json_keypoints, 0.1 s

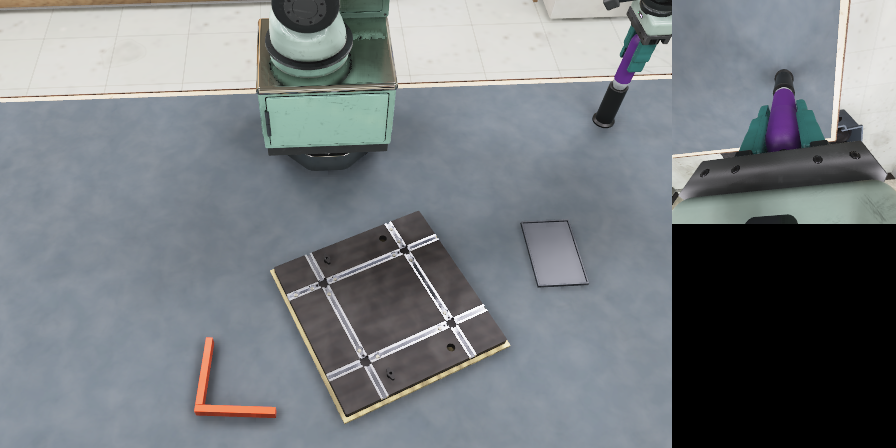R -23 623 176, 0 -1 -100, -100 -4 0, 34. Camera 1001 -31 1071, -58 3 -81, 5 100 0
{"arm": {"points": [-23.1, 623.7, 295.6, 4.3, 623.7, 175.6, -49.9, 621.6, 175.5]}}

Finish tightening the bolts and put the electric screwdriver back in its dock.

{"arm": {"points": [-23.0, 623.8, 295.1, 19.4, 625.4, 175.2, -64.8, 622.1, 175.0]}}
